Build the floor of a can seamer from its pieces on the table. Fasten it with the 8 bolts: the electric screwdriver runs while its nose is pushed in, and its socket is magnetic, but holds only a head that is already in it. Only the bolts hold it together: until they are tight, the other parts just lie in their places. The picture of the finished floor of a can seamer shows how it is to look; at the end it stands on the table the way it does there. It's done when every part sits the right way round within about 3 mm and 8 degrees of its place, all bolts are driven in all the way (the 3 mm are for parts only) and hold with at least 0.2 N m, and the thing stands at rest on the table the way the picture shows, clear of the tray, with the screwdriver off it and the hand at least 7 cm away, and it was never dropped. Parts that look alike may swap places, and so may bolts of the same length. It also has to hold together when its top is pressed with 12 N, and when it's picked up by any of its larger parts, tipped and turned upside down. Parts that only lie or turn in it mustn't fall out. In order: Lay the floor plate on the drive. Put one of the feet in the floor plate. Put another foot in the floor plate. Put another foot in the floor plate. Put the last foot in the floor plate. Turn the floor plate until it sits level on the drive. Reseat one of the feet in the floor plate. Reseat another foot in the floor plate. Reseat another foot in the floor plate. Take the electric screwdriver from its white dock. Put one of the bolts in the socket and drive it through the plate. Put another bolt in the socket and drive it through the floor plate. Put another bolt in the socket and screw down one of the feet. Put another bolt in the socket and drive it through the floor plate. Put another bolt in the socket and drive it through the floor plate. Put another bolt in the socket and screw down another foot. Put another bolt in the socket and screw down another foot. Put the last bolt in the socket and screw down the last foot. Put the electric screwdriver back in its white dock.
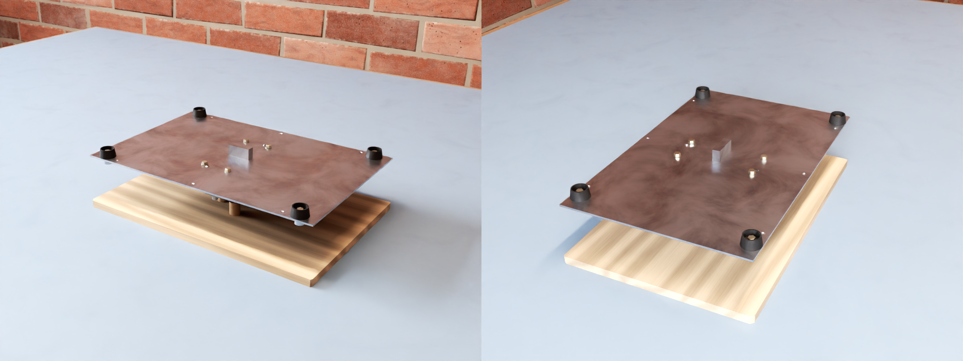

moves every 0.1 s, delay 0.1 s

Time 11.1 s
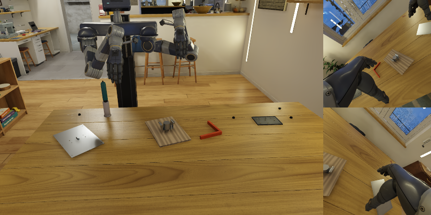C527 R445591522500600500504500400096t515488623i521606624m504606625r487607622l472604602e397596573 L523575574500600500496500600096t515512623i521394624m504394625r487393622l472396602e551586634

R499499501 L499499501
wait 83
R499496501 L498495501
R499489501e500489500 L498488501
R498480502 L499481501e500482501
R498475502e499475501 L499475502e499476501
R499472502e500472501 L499472502e499473500
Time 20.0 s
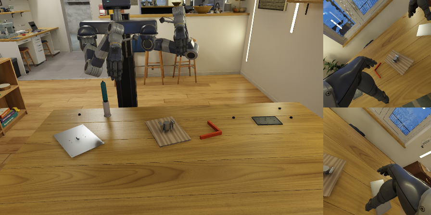C527 R445585522500600500504500400096t515488623i521606624m504606625r487607622l472604602e396589573 L523569574500600500496500600096t515512623i521394624m504394625r487393622l472396602e551578634

R499469501e500469501 L499469501e499471500
R499470501e500469502 L499470501e499471500
R499474501e499472503 L498473501e498474500
R499479501e499478504 L498478501e498480500
R498486501e499485504 L499485501
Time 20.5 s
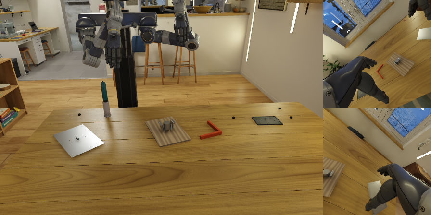C527 R445570522500600500504500400096t515488623i521606624m504606625r487607622l472604602e397574572 L523553574500600500496500600096t515512623i521394624m504394625r487393622l472396602e551563634

R499494501
hold
hold
hold
L498498502
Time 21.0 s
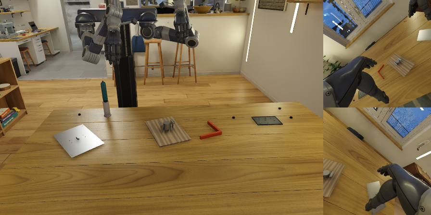C527 R445567522500600500504500400096t515488623i521606624m504606625r487607622l472604602e397573573 L523551574500600500496500600096t515512623i521394624m504394625r487393622l472396602e551562635

hold
hold
B502503500
B505510500
B510519500
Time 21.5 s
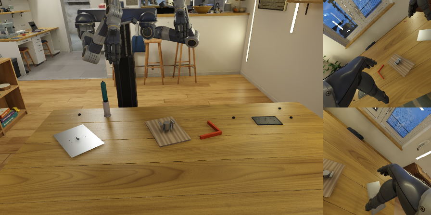C527 R445567522500600500504500400096t515488623i521606624m504606625r487607622l472604602e398573572 L523551574500600500496500600096t515512623i521394624m504394625r487393622l472396602e553562634

B515528500
B520536500
B524543500
B527549501
B528554501
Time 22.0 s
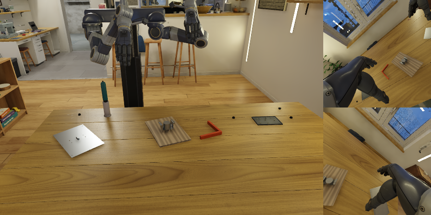C527 R465567512500600500504500400096t515488623i521606624m504606625r487607622l472604602e420573562 L543551564500600500496500600096t515512623i521394624m504394625r487393622l472396602e574562623

B530557500
B531558500
B532558500
B531557500
R497499501 B529554500
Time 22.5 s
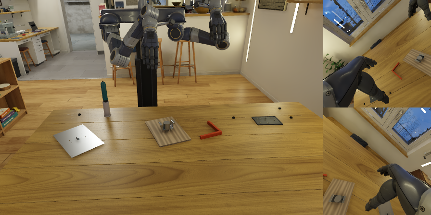C527 R497567497500600500504500400096t515488623i521606624m504606625r487607622l472604602e452573546 L575551549500600500496500600096t515512623i521394624m504394625r487393622l472396602e606562608

B527550500
B524544501
B520538501
B516530500
B512522500
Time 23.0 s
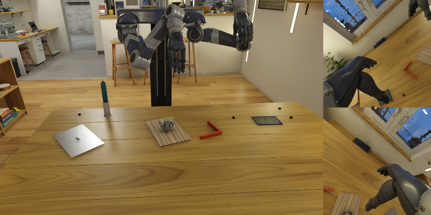C527 R523567484499600500504500400096t515488623i521606624m504606625r487607622l472604602e475573535 L601551537500600501496499600096t515512623i521394624m504394625r487393622l472396602e630562597

B507513500
hold
hold
hold
hold
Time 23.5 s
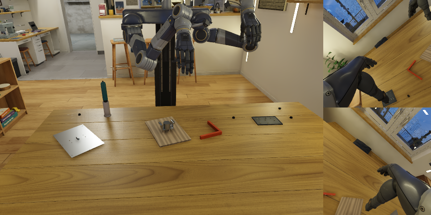C527 R526567482500600500504500400096t515488623i521606624m504606625r487607622l472604602e478573533 L604551535500600500496500600096t515512623i521394624m504394625r487393622l472396602e633562595

hold
hold
hold
hold
hold
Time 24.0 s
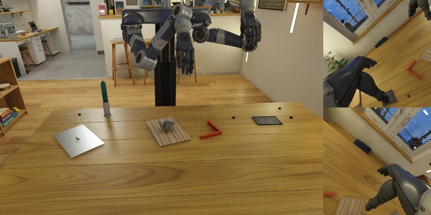C527 R527567482500600500504500400096t515488623i521606624m504606625r487607622l472604602e478573533 L605551535500600500496500600096t515512623i521394624m504394625r487393622l472396602e633562595

hold
hold
hold
Li499500500m500510500r500504501
Li497500500m500534493r500524499l501512505
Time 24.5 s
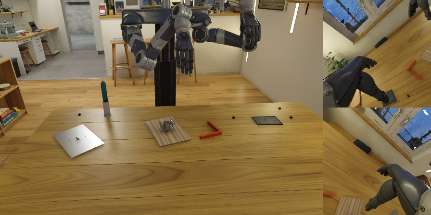C527 R527567482500600500504500400096t515488623i521606624m504606625r487607622l472604602e478573533 L605551535500600500496500600096t515512623i521394624m504394625r487393622l472396602e633562595

Li495500500m501555471r501558481l505543504
Li495500500m502550457r502560455l507563481
Lm502528461r502539451l505551456
Lm501508479r501512467l503523458
Lm501503492r501501488
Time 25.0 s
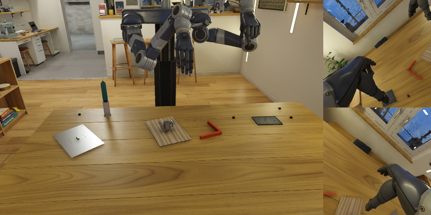C527 R527567482500600500504500400096t515488623i521606624m504606625r487607622l472604602e478573533 L605551535500600500496500600072t515512623i515395624m506456582r489460576l478463576e633562595

Lm500500495l500498493
Lm500500496r501500498l500499496
Lr500499496l500500496
Ri498500500m500487500r500495501
Ri496500500m500461491r500472499l501485506
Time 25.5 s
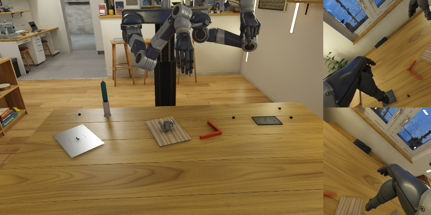C527 R527567482500600500504500400096t515488623i521606624m504606625r487607622l472604602e478573533 L605551535500600500496500600072t515512623i515395624m506457575r490460568l478461560e633562595

Ri495500500m501443468r501440477l505454502 Lr500500499
Rm502453454r502441452l507437478
Ri498500500m502477459r505465447l506452454
Rr503492467l504480457
Rr500499491
